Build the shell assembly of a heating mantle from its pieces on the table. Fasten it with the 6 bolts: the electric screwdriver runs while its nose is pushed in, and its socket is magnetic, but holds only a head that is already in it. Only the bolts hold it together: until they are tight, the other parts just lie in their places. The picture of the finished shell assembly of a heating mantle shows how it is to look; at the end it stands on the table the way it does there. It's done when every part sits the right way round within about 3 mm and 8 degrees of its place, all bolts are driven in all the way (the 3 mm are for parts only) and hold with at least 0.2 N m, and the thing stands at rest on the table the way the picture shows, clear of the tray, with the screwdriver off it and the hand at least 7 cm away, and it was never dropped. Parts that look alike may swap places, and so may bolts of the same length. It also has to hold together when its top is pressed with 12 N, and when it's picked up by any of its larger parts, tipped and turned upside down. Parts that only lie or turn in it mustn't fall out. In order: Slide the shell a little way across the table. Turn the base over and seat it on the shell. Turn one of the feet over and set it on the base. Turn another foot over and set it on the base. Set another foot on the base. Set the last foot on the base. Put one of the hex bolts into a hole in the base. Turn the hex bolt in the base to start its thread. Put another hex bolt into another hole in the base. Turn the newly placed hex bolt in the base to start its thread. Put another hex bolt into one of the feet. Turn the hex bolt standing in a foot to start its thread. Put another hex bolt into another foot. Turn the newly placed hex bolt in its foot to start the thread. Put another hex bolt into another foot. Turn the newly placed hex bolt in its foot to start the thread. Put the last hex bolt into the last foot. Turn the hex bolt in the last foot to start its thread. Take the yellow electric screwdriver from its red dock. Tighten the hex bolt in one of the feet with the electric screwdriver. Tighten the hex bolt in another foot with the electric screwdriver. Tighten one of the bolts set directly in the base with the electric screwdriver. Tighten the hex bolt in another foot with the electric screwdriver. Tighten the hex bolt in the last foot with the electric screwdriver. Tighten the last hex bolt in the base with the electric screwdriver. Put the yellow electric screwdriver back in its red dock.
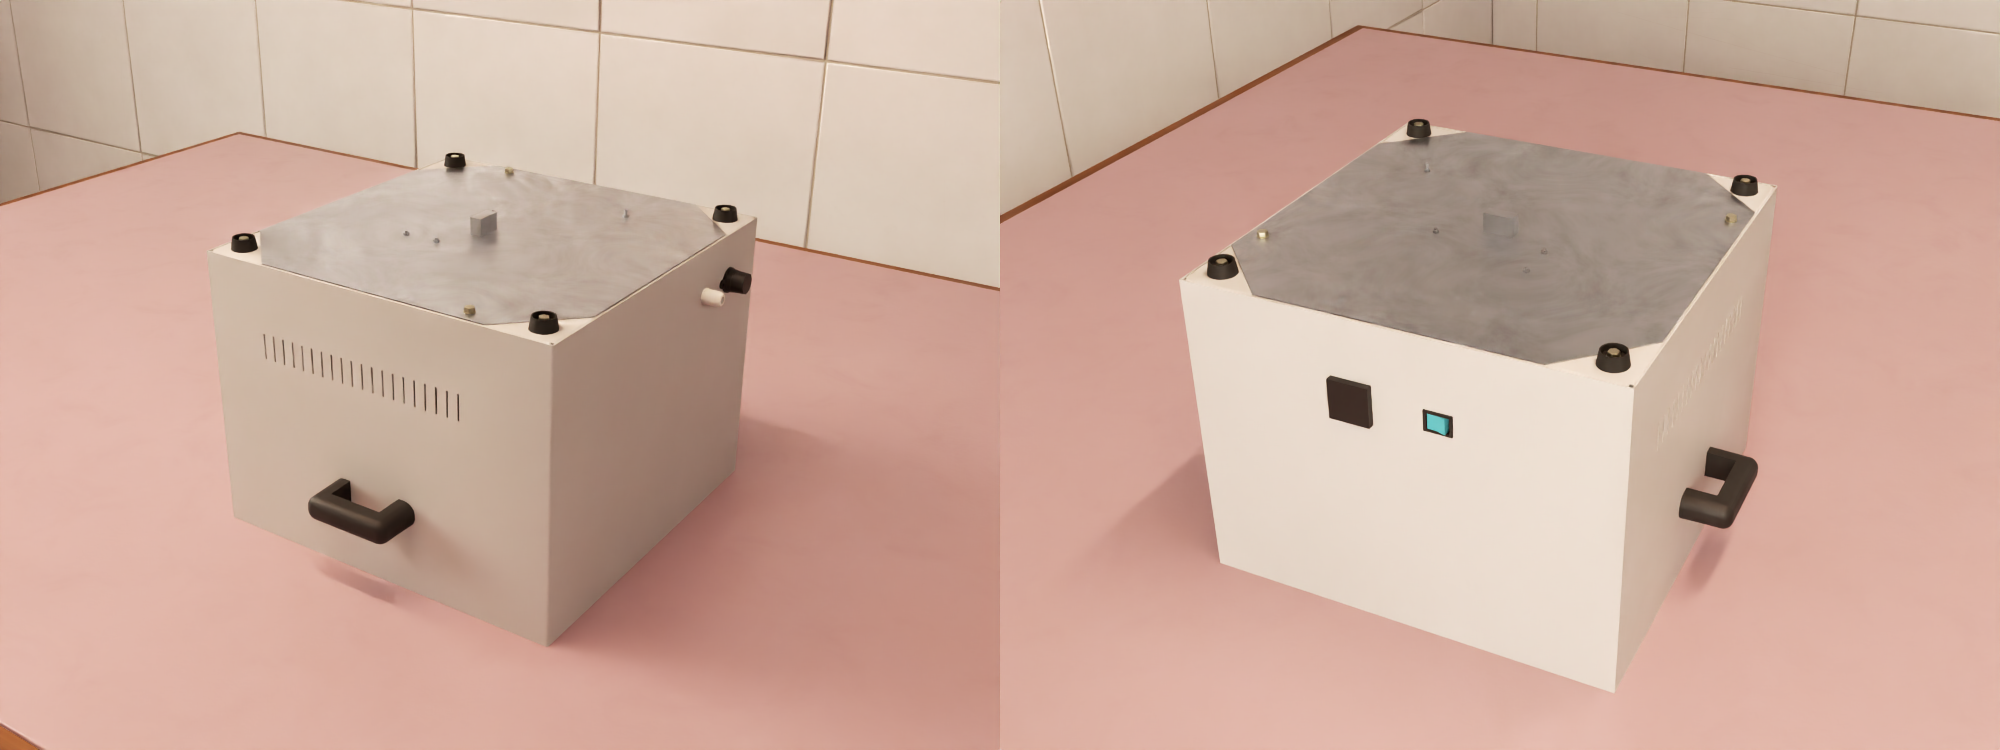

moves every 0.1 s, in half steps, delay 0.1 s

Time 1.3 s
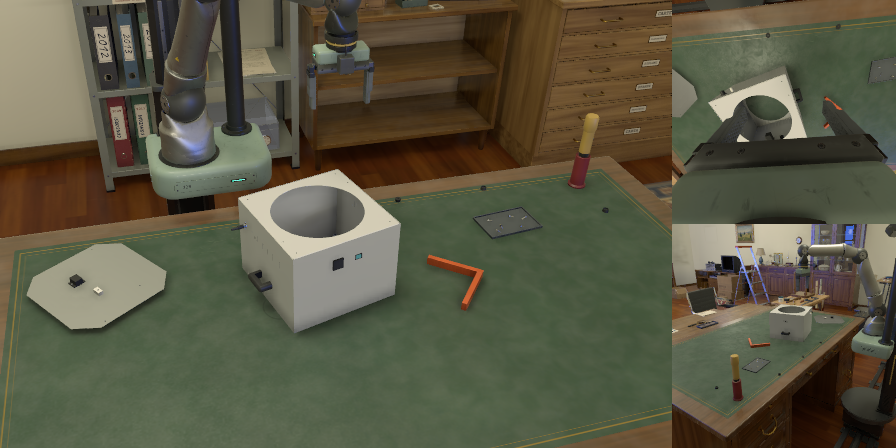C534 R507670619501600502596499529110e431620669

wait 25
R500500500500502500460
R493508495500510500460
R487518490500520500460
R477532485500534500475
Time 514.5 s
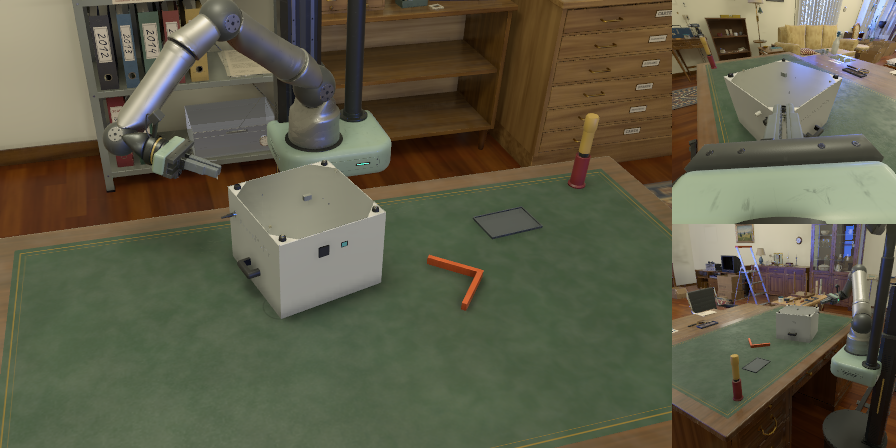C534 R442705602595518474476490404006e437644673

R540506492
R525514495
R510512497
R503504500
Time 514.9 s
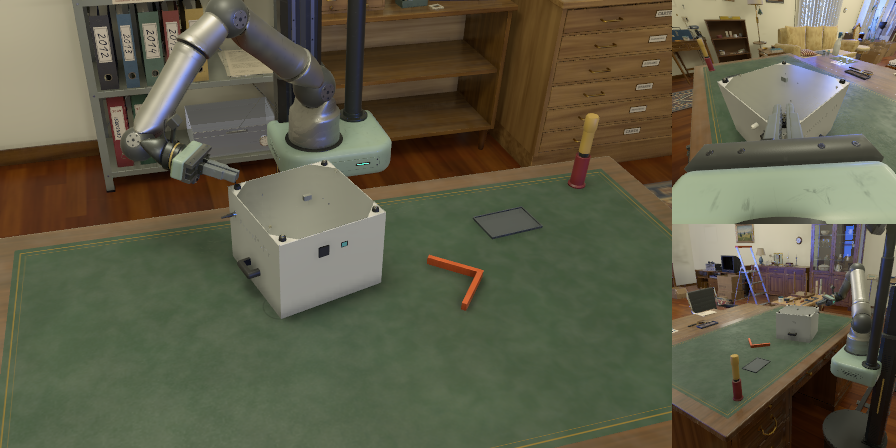C534 R451707600595518474476490404006e441642672

hold
hold
hold
R500500500
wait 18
R500500500502500499500
R500500500504502502500
R500502500504502502500
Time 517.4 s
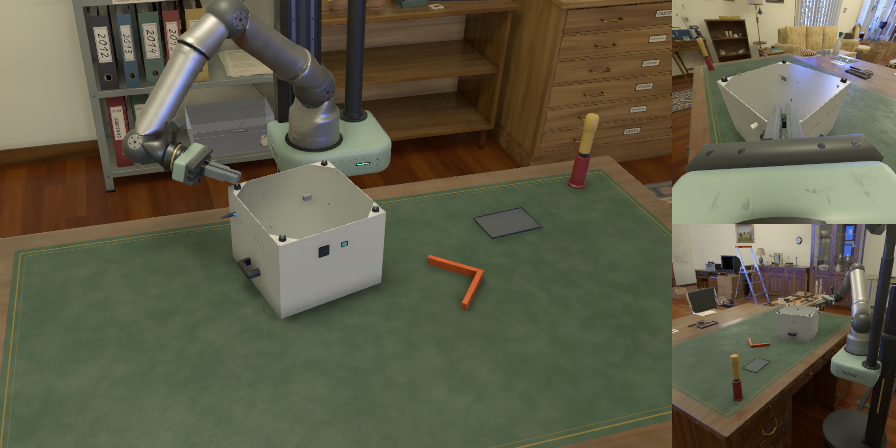C534 R451708600595518474476491403006e441642672

R500504500
R499508498
R500508500
hold
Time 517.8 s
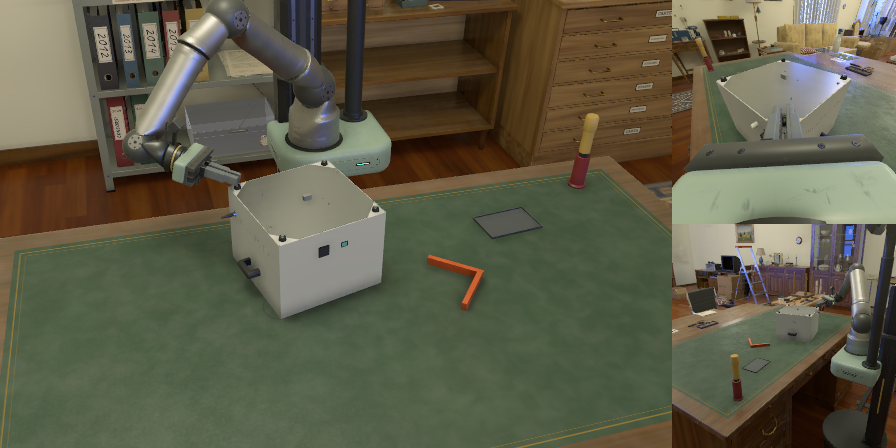C534 R451708600595519474475492404006e441642672

hold
hold
hold
hold
hold
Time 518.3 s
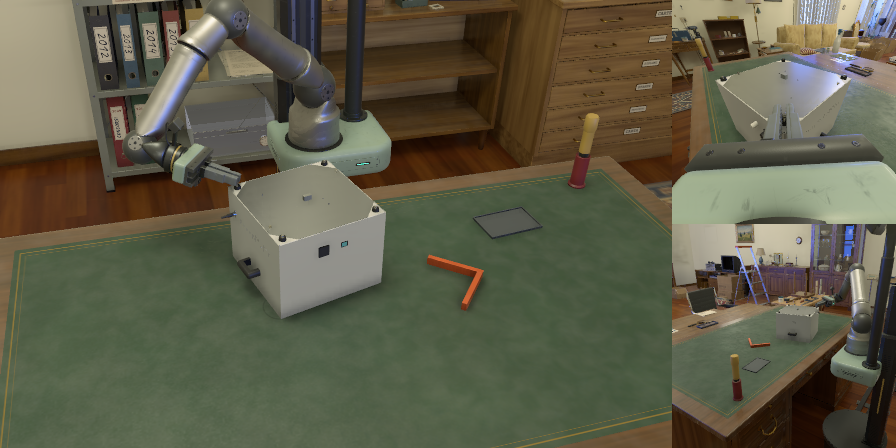C534 R451709600595518474475492404006e441642672

hold
R500500500
R500496500
hold
hold
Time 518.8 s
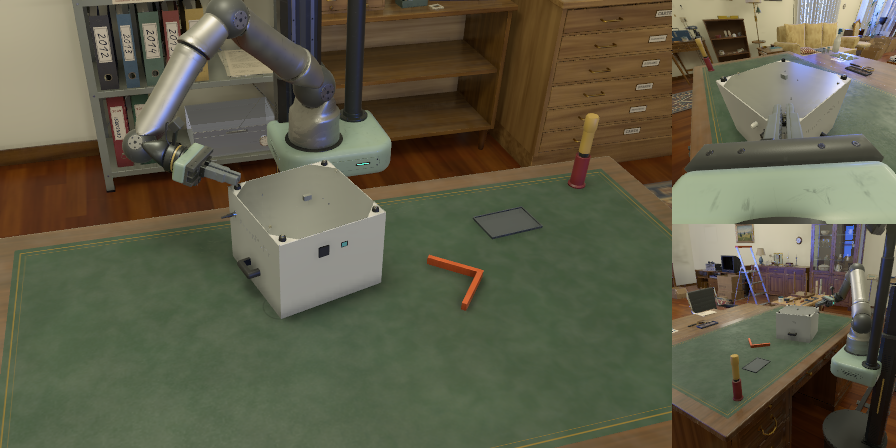C534 R451708600595519474475492404006e441642672

hold
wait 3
R500500500505500496500
R500500500506502495500
R500502500505502496500
